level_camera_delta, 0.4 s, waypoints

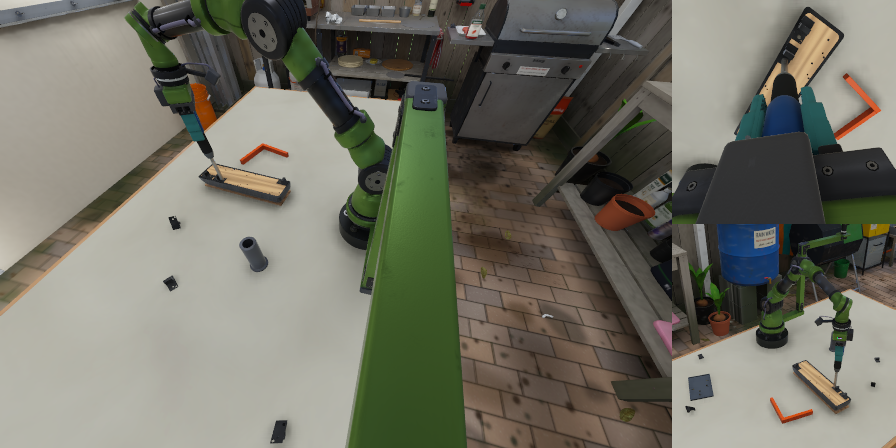R -380 325 577, -5 100 -1, -39 -1 92, 34. Camera 540, 0 78 62, 100 0 0

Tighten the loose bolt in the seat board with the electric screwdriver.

R500507500499500500466
